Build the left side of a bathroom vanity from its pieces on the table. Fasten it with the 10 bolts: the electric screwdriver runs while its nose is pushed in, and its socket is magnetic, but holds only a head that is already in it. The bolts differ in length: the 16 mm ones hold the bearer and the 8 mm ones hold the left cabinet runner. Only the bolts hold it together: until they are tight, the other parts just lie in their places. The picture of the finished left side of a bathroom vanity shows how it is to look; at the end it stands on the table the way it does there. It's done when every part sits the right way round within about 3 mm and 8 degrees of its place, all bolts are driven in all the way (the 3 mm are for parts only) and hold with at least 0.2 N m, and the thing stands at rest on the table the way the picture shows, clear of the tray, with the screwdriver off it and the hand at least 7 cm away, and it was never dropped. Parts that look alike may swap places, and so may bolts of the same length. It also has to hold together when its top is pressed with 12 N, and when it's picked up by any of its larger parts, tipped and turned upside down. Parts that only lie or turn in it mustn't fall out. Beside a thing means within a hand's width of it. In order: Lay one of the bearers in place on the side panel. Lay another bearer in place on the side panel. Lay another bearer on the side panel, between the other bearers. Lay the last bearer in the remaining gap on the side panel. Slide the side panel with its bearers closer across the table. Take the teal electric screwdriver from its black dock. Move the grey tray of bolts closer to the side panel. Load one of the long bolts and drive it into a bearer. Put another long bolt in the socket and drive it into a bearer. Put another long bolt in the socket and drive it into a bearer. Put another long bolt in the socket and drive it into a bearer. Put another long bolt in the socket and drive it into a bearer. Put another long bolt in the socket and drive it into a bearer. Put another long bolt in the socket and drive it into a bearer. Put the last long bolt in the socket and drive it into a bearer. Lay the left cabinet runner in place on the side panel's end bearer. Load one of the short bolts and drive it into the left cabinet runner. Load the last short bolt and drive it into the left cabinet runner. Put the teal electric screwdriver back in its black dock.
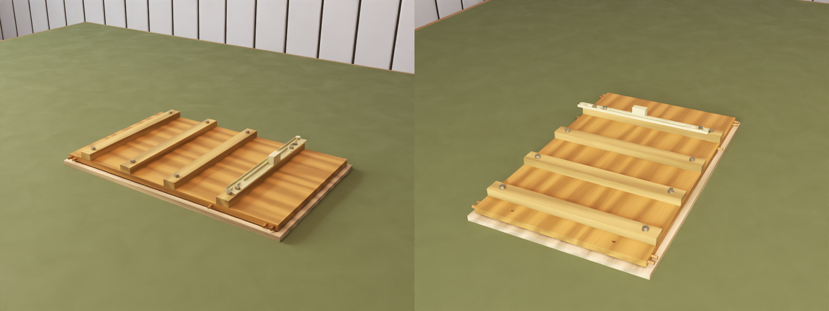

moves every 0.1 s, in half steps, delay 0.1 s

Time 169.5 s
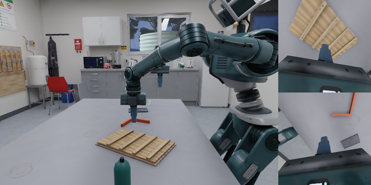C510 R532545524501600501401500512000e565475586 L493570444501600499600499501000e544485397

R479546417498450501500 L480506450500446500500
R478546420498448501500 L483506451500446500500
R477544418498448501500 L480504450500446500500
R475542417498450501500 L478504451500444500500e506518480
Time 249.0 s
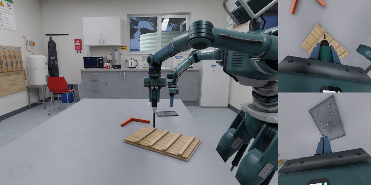C510 R556582557498598483503517598002e610496609 L520556484500600500600500493030e557478421

R482488473486448513500 L500514500
R482488473487448515500 L500514500
R482488473488448516500 L500514500
R482490473489448516500 L500514500
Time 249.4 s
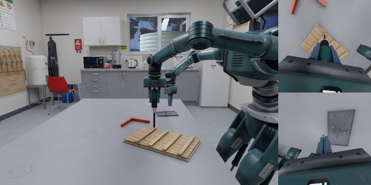C510 R552579551496596472463524589002e609497609 L520557484500600500600500493030e556479421

R480488474488450518500
R480488474487450521500e489498496
R482488473487450521500 L500514500
R480486474490450522500
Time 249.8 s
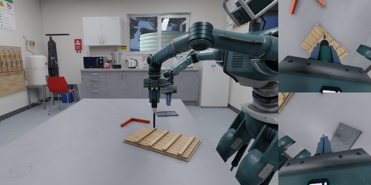C510 R548577545495592462429523566002e606497608 L520557484500600500600500493030e557480421

R482486475491450524500
R482486475489452525500
R482488473489452525500
R480488474488454527500
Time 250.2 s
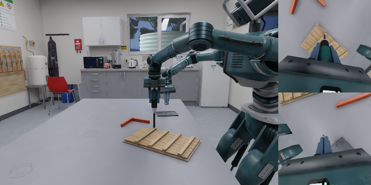C510 R544574539494588453407512534002e605499607 L520557484500600500600500493030e557480421

R482488473489454529500 L499514498
R482488475490454531500
R482486475491456530500
R481486478491462528500 L500514500
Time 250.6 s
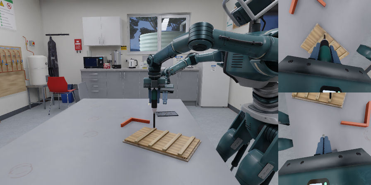C510 R541571534492583444400491501002e603502606 L520557484500600500600500493030e557480421

R486490482493470523500
R491496489496482515500 L498514501
R496500495499492507500
R497500499
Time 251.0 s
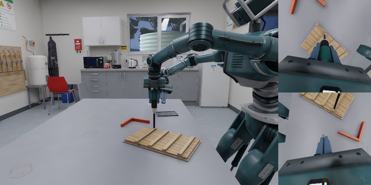C510 R539570531491579440403479486002e602503605 L520557484501600500600499493030e556480422

hold
hold
hold
L499514498
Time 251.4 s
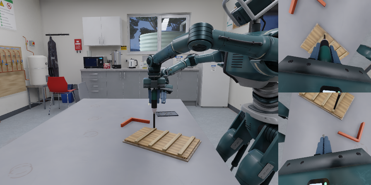C510 R539569531491579440403479486002e602503605 L520557484501600500600499493030e556480422

hold
hold
L500514500
hold
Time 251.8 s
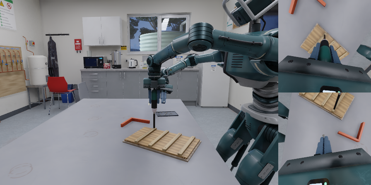C510 R539569531491579440403479486002e602503605 L520558484501600500600499493030e556480421

hold
hold
hold
hold
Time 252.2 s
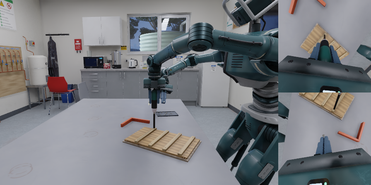C510 R539569531491579440403479486002e602503605 L520558484501600500600499493030e556480421

hold
L500514500
hold
hold
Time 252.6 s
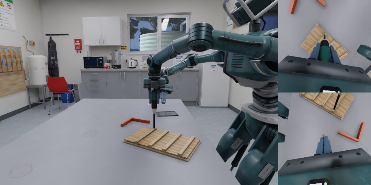C510 R539569531491579440403479486002e602503605 L520558484500600500600500493030e556480421

hold
hold
hold
hold
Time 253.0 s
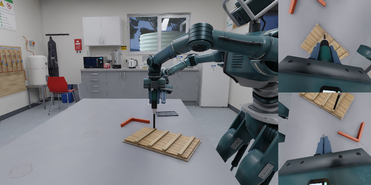C510 R539569531491579440403479486002e602503605 L520558484500600500600500493030e556480421

hold
L499512498
L499514498
hold
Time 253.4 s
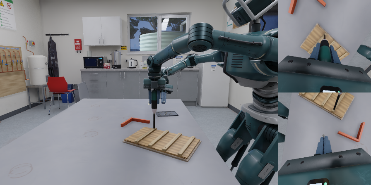C510 R539569531491579440403479486002e602503605 L520558484501600500600499493030e556480421

hold
hold
hold
hold
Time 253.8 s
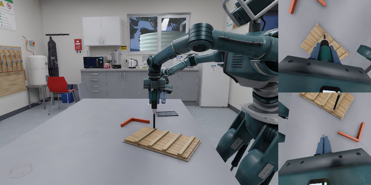C510 R539569531491579440403479486002e602503605 L520558484501600500600499493030e556480421

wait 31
L499508498
L499502498
L499498498
L499496498
L500498489506500499500
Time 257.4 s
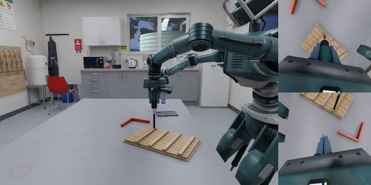C510 R539570531491579440403479486002e602503605 L520557483501600500600499493030e557480421

L497500473521500497500
L496502462531500497500
L497504458534500498500
L499506459534500498500e520524411
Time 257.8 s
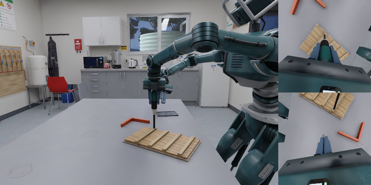C510 R539569531491579440403479486002e602503605 L519558477502598518600499493030e558483404

L499508457536500497500
L498506461531500497500
L497504469527500497500
R500500491 L497502473523500497500
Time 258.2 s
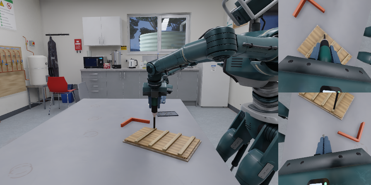C510 R539570531491579440403479486002e602503605 L519559469504591542600500493030e564490388

R500502476 L498504475523500497500
R498502451 L503494481519500498500
R498502426 L512478493513500499500
R495500410e447498464 L529458502511500500500
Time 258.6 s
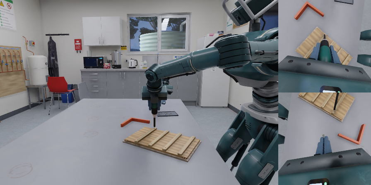C510 R538570523492579440403479486002e597504601 L519559464505583555600499492030e568495380

R491498406 L547440508515500500500
R491498421 L556430508519500498500e533480457
R496498447 L556424508519500498500
R499500472 L547438512517500499500
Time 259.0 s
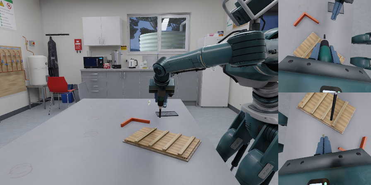C510 R537569505492580440403479486002e586503593 L529545466505576564600500493030e575491372

R500502489 L534464518513500499500
R501500497 L518484521508500499500
L506500519504500498500
L501504513
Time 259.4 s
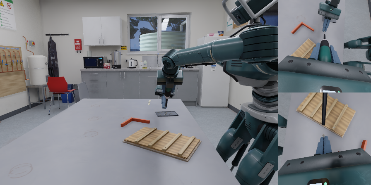C510 R537570503491579440403479486002e586503592 L536539470505571570600500493030e576491370

hold
hold
hold
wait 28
L498500505
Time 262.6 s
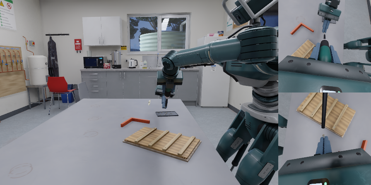C510 R537570503491579440403479486002e586503592 L536539471506571570600499493030e576491371

L497500512
L496502517
L497504519
L498504516
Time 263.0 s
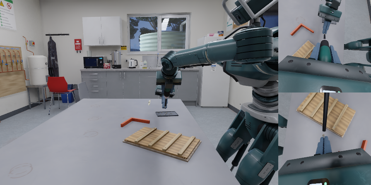C510 R537570503491579440403479486002e586503592 L535540474506571570600499493030e574491373

L499504507
L500504504
L500502504
L500502504
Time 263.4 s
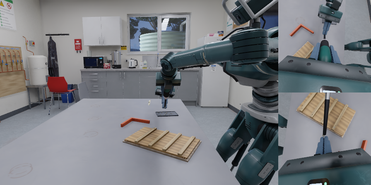C510 R537570503491579440403479486002e586503592 L535541476506571570600499493030e573491374

R500498500 L502502504
L503502503
L505502502
L505500502
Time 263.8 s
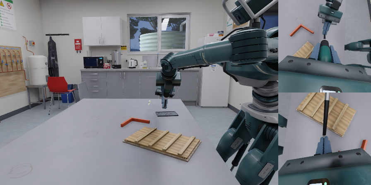C510 R537570503492580440403479486002e586503592 L535541476506571570600499493030e573491374

R501498497499500498500 L505500502
R504498498498510490500
R505498498497522479500
R505496498497528473500 L501502502
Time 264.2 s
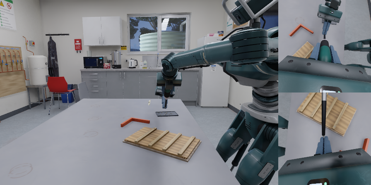C510 R538570503493580440401487494002e586503592 L536541476505571570600500493030e573491374

R505496498497526473500 L499504503
R503496497497518484500 L499506507
L500510509
L500510511
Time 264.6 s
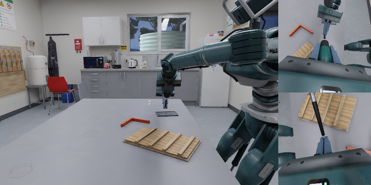C510 R538570504495580441400500507002e585502592 L535542477506571570600499492030e572492375

L500510509
L500510509
L500508509
R501492493 L500502504
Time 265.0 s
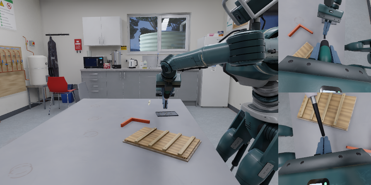C510 R538570504495581441400500507002e585502592 L535543478506571570600499492030e572492375

L500498500
L501496497
L498496496
hold
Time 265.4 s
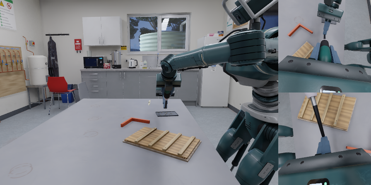C510 R538570503495580440400499507000e585502592 L536543477506571570600499492030e572492375

hold
R500500500500500500500 L500498500500500500500
hold
hold
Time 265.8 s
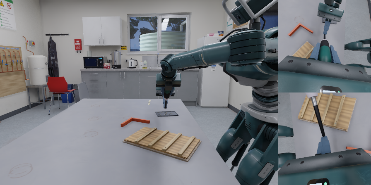C510 R538570503495580440400499507000e585502592 L535543477506572570600499492030e572492375

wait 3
R500500500500500500514
R500500500500500500513
hold
hold
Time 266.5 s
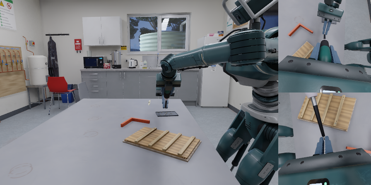C510 R538570503495580440400499507013e585502592 L535543477506572570600499492030e572492375

hold
L502498499
L501496497
L501490493
L501484487
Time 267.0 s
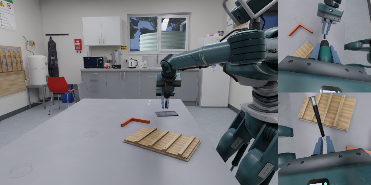C510 R538570503495580440400499507013e585502592 L536542476506572570600499492030e573492374

L500478480503500501500
L498478481
L499482487
L499488494
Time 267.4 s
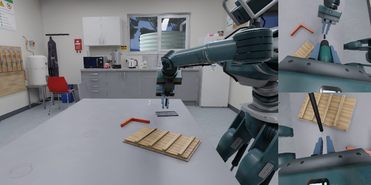C510 R538570503495580440400499507013e585502592 L535538473506571570600499492030e575491372

L501494497502498499500
hold
L500500500500500500500
L500500500
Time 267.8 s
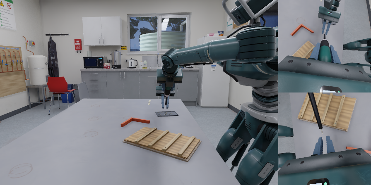C510 R538570503495580440400499507013e585502592 L535537472506570571600499493030e575491371

hold
hold
hold
hold
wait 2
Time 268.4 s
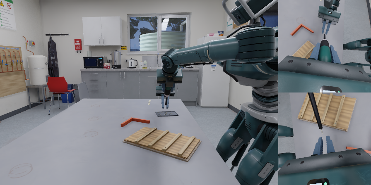C510 R538570503495580440400499507013e585502592 L535537472506571570600499493030e575491371

hold
hold
hold
hold
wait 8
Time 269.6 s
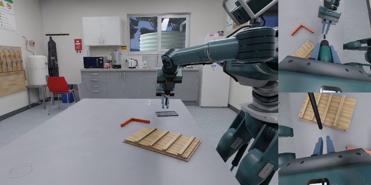C510 R538570503495580440400499507013e585502592 L535537472506571570600499493030e575491371

hold
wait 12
R501500506 L500500500498500501500
R503498516 L500500500489500500500
R503500531503500501500 L501502502478500501500
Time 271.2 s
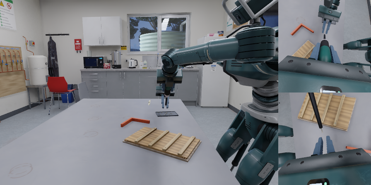C510 R538569505495580440400499507013e586502593 L535538472506573568600499493030e575490372

R503502551505498502500 L499506503469500503500
R505508570517496504496 L499510503460500504500
R510516583532492508500 L501510502454500505500
R515520589543488509500 L500508500453500503500e469444568
